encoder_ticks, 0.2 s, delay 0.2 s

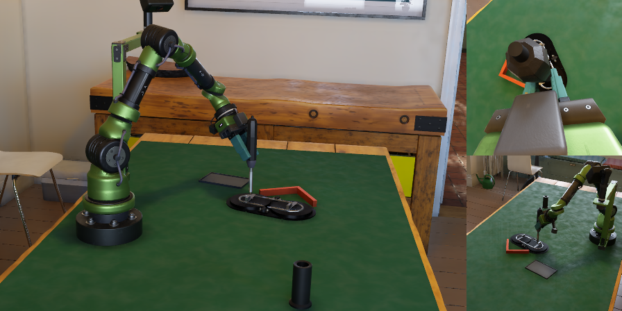R joints -44 26 19 103 -76 80 100, 331 283 912, 55 -34 -76, -53 -85 0, 28. Camera 495 -1532 1449, -11 95 -29, 99 12 3
1544,2338,2262,3225,1182,2958,3181,28

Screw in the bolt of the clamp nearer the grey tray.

1542,2347,2261,3232,1177,2949,3199,0
